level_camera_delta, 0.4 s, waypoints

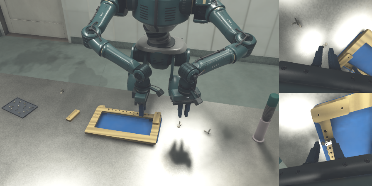R 11 799 913, 0 100 0, -23 0 -97, 32. L 182 739 825, 0 100 0, -99 0 -17, 16. Base. Camera 832, 0 61 80, 100 0 0

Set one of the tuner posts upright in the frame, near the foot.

R499487499500500500501 L500500500 B500500500
